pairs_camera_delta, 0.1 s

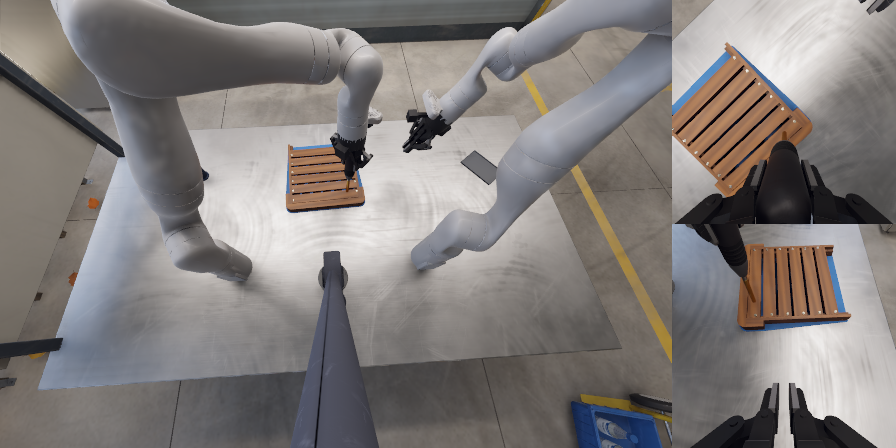R 248 -266 756, -42 35 84, -6 -93 36, 10. L 45 -193 694, 3 30 95, 80 57 -21, 36. Camera 800, 0 -36 -93

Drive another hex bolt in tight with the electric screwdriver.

R: rotation rx=+0.0 ry=-0.1 rz=+0.0 grip=-1 | L: position x=+30 y=-4 z=+1 rotation rx=+0.2 ry=+0.3 rz=-0.1 grip=-12
